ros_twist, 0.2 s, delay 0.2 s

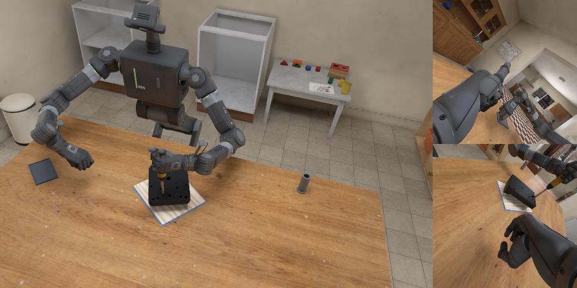R 492 -136 103, 0 0 -100, -27 96 0, 3, tips 18 34 106, 18 61 108, 6 43 74, -10 41 66, -21 39 59. L 488 181 301, -23 -97 10, -96 21 -16, 0, tips 66 -95 79, 21 -34 65, 6 -30 59, -11 -27 54, -29 -43 71. Base. Camera 1317 625 1126, -75 -17 -65, -27 96 7

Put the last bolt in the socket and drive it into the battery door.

right_twist: {linear: {x: -0.030, y: 0.014, z: -0.022}, angular: {x: 0.00, y: 0.00, z: 0.51}}
right_gripper: {position: 0.003}
right_thumb: {thumb_x: 0.000, thumb_y: 0.000, thumb_z: 0.000}
right_index: {index_x: 0.000, index_y: 0.000, index_z: 0.000}
right_middle: {middle_x: 0.000, middle_y: 0.000, middle_z: 0.000}
right_ring: {ring_x: 0.000, ring_y: 0.000, ring_z: 0.000}
right_little: {little_x: 0.000, little_y: 0.000, little_z: 0.000}
left_twist: {linear: {x: 0.000, y: 0.000, z: 0.000}, angular: {x: 0.00, y: 0.00, z: 0.00}}
left_gripper: {position: 0.001}
left_thumb: {thumb_x: 0.000, thumb_y: 0.000, thumb_z: 0.000}
left_index: {index_x: 0.000, index_y: 0.000, index_z: 0.000}
left_middle: {middle_x: 0.000, middle_y: 0.000, middle_z: 0.000}
left_ring: {ring_x: 0.000, ring_y: 0.000, ring_z: 0.000}
left_little: {little_x: 0.000, little_y: 0.000, little_z: 0.000}
cmd_vel: {linear: {x: 0.000, y: 0.000}, angular: {z: 0.00}}
